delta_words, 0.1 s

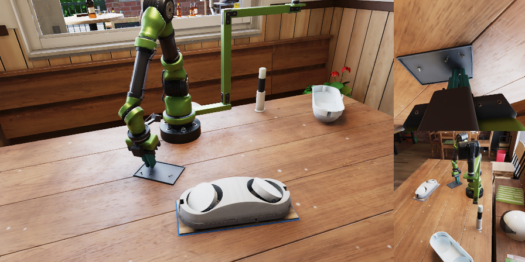R -184 534 752, 9 97 23, -94 1 35, 6. Camera 556, -2 49 87, 100 5 0

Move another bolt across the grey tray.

R down 3 away 1 open 14
